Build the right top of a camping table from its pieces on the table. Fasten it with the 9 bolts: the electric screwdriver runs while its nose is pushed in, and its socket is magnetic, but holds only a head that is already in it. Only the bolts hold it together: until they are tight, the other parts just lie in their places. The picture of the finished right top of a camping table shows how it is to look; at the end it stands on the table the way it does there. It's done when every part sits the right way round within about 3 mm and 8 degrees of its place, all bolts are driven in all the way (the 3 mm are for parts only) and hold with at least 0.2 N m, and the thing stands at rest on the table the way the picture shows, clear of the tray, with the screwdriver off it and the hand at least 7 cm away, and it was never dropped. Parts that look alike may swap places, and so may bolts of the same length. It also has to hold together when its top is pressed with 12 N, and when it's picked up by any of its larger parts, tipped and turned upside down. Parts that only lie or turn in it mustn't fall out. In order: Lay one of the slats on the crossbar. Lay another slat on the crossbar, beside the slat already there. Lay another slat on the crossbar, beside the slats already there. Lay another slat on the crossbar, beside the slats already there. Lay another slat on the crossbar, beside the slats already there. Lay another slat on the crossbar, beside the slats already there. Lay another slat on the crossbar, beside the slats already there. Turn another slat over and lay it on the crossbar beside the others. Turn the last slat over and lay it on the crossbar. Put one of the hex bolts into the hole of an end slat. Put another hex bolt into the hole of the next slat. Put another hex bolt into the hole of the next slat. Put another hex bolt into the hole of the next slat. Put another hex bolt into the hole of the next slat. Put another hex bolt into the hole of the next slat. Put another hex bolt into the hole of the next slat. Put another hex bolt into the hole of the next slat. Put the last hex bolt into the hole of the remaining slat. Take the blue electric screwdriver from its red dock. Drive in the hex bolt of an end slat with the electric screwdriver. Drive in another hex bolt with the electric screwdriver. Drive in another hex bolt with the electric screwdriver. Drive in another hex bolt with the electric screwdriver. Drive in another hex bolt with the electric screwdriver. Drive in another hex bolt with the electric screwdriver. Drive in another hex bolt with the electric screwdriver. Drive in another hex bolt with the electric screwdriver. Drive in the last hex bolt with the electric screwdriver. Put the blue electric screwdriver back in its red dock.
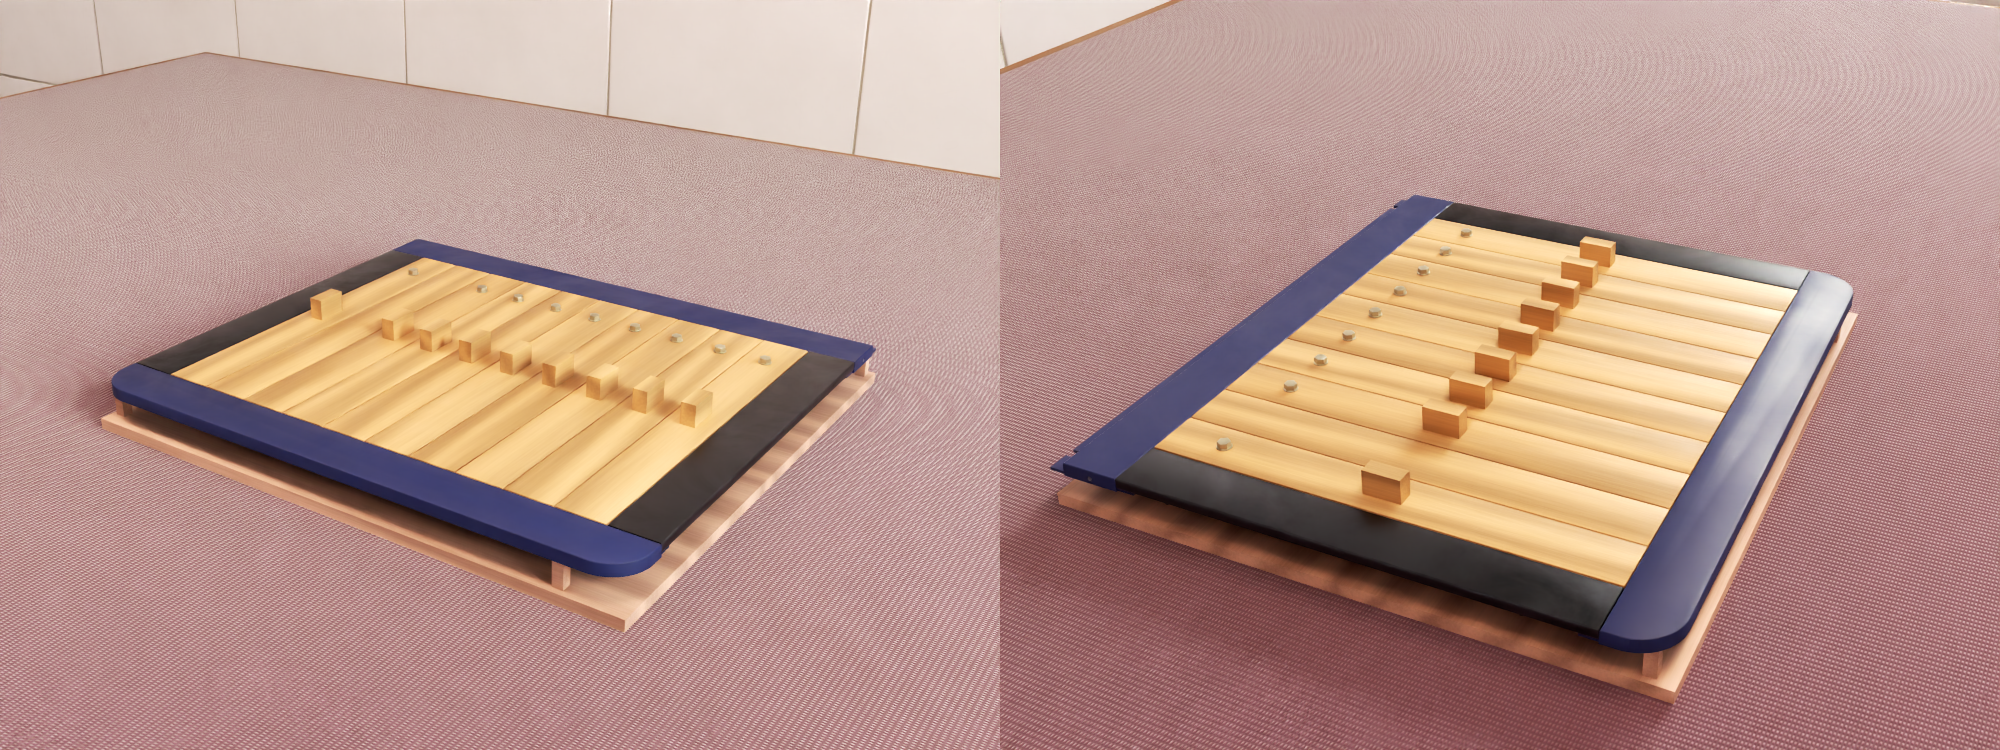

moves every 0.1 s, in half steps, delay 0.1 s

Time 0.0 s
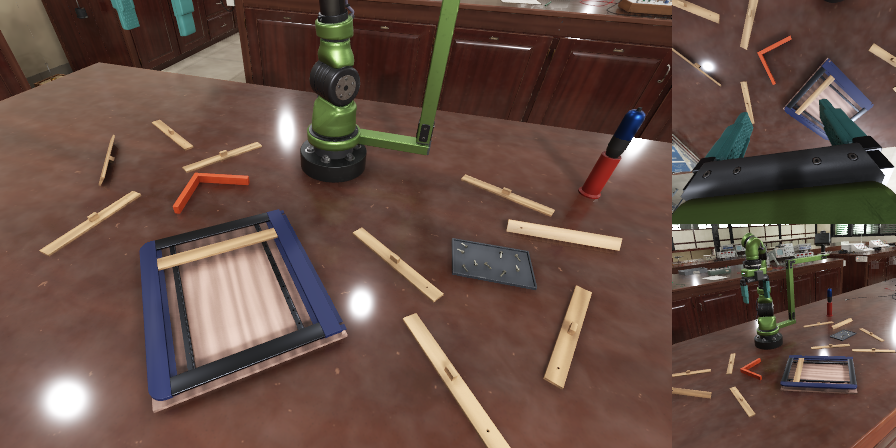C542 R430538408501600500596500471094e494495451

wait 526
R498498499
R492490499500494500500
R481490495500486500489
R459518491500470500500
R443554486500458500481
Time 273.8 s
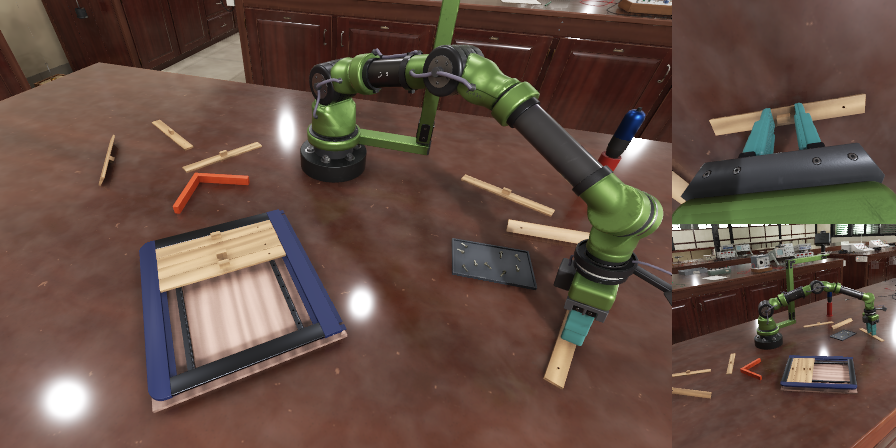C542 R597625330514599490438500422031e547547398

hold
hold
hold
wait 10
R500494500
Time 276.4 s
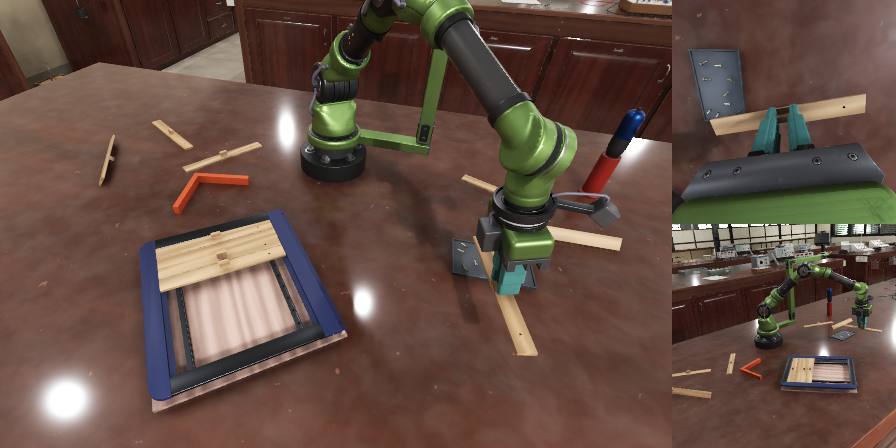C542 R561603336518598500501500400017e522520402

R395500519501442503500
R396498517502442501500
R395494519502444501500
R393492518500444500500
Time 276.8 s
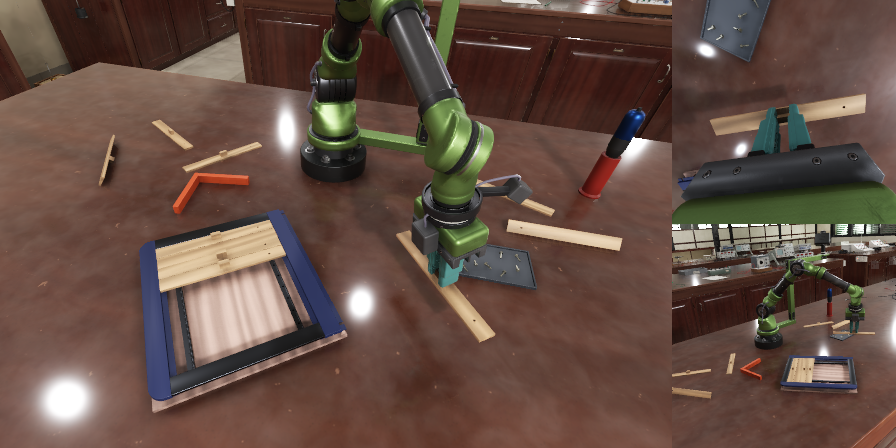C542 R538603340516598508542501409017e510515403

R391496518500442500500
R388500516502442501500
R389502519502442501500
R393502518500444500500
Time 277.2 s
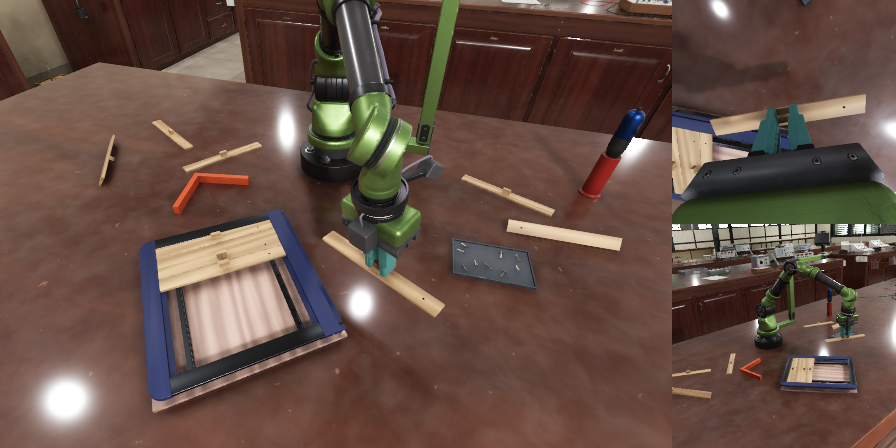C542 R515602344512598514575500434017e499513405

R397502520499444502500
R398502518499442502500
R396502517500442500500
R395502514502444501500
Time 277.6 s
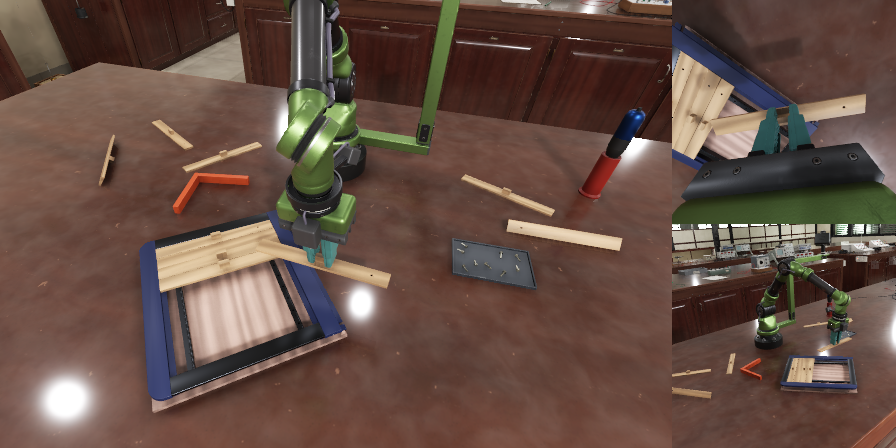C542 R493603348505598517596500471017e491512408

R393504514502444501500
R393508512500442500500
R395514513500442500500e455508507
R402526513499446502500
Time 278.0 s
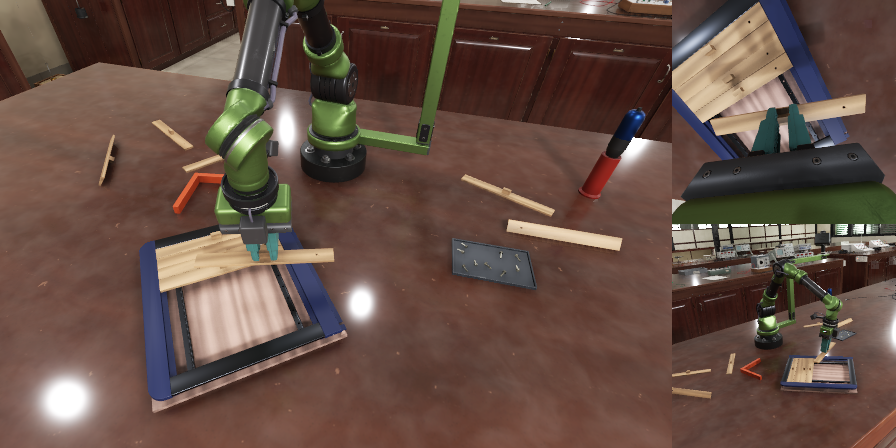C542 R470604351498598518599500512017e483513409

R419542513499456502500
R443552511500468500500
R471548504500484500500
R489536500
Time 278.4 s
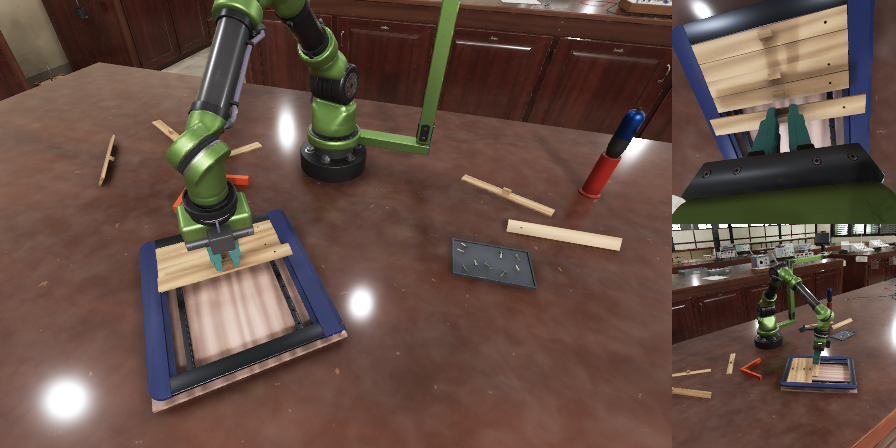C542 R455613353493598517592499540017e475516409

R501520498
hold
hold
R500498500
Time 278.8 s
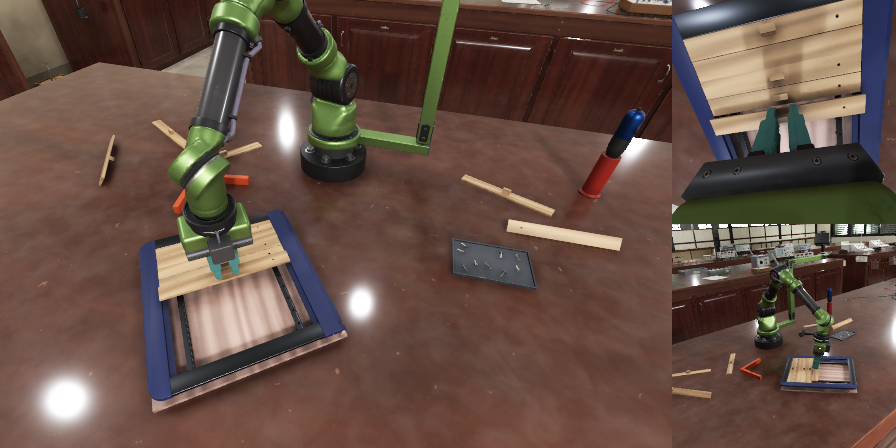C542 R455617353493598517592500540017e473518407

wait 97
R500502500
R502508501499500497500
R504510501500500496500
R502508501501500496500
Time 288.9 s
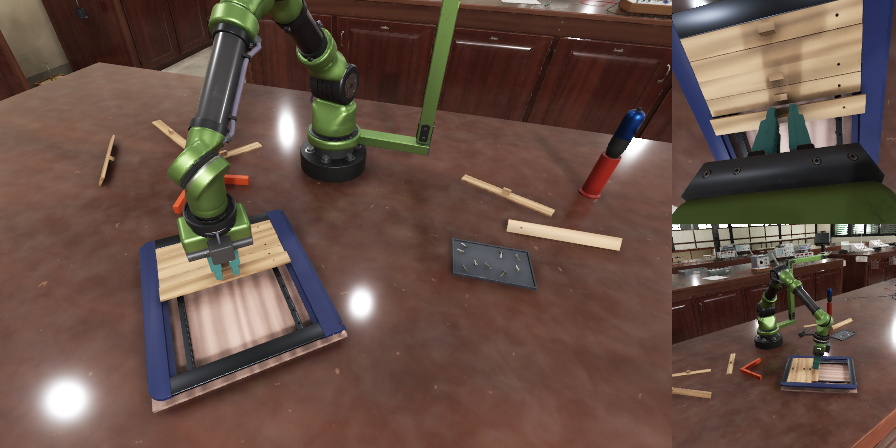C542 R455617353494598516592499540017e473518407

R500506500
R498504499501500498500
R496500499
R496498499
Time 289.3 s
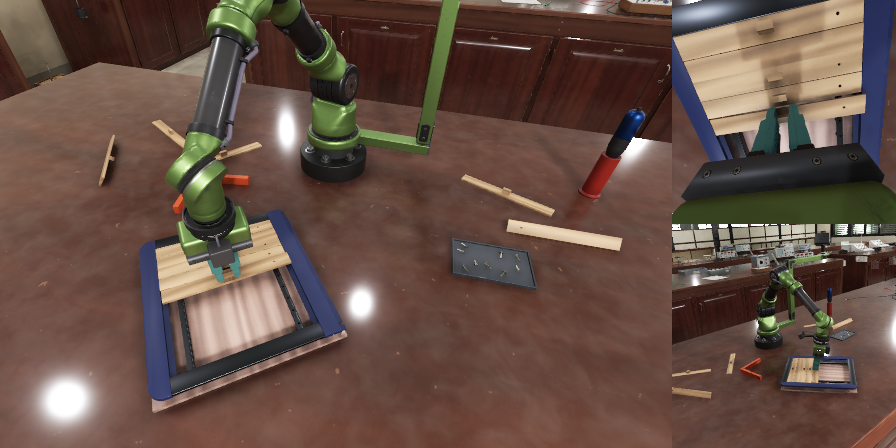C542 R455619353496598517592497540017e472519407

R496500499
R498504499499500502500
R497506501499500504500
R499506504499500504500
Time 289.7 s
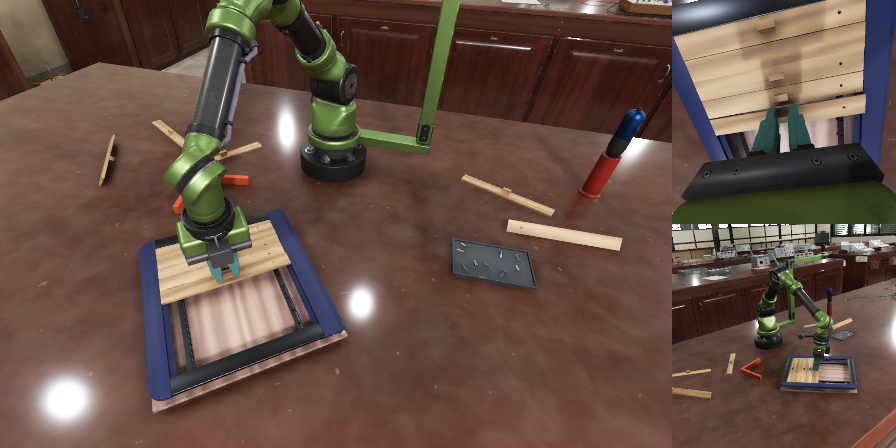C542 R455619353495598517592498540017e472519407

R499504504499500504500
hold
R499502502
hold
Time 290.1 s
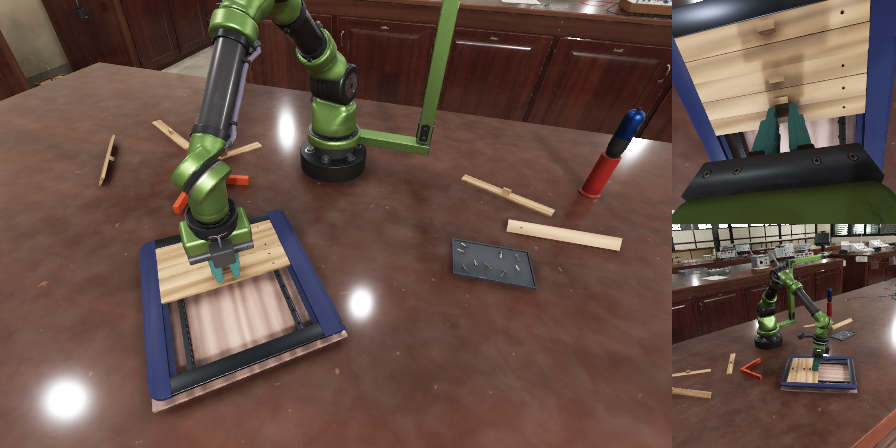C542 R454620354493599516591500540017e473518407

hold
hold
hold
hold
hold
hold
hold
hold
hold
hold
hold
hold
hold
hold
hold
hold
hold
hold
hold
hold
hold
hold
hold
hold
hold
hold
hold
hold
hold
hold
hold
hold
hold
hold
hold
hold
hold
hold
hold
hold
hold
hold
hold
hold
hold
hold
hold
hold
hold
hold
hold
hold
hold
hold
hold
hold
hold
hold
hold
hold
hold
hold
hold
hold
hold
hold
hold
hold
hold
hold
hold
hold
hold
hold
hold
hold
hold
hold
hold
hold
hold
hold
hold
hold
hold
hold
hold
hold
hold
hold
hold
hold
hold
hold
hold
hold
hold
hold
hold
hold
R501502498
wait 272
R500502500500500500515
R500502500500500500510
hold
hold
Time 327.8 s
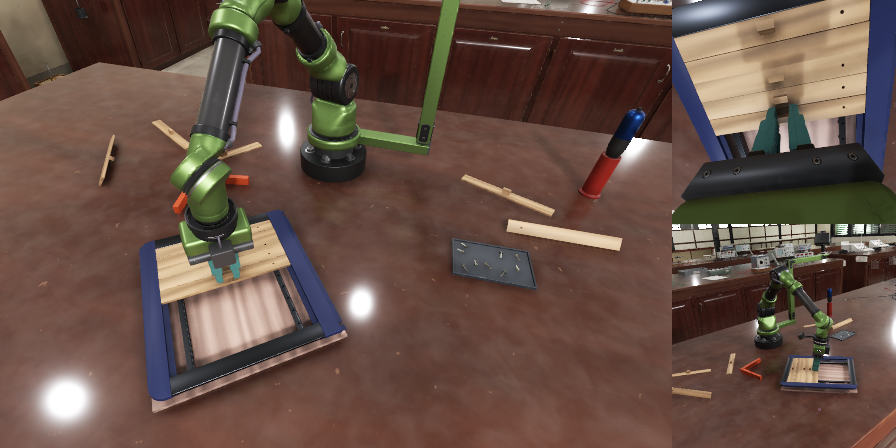C542 R455620353493598516592500540017e473519407

hold
hold
R498492499
R500472500
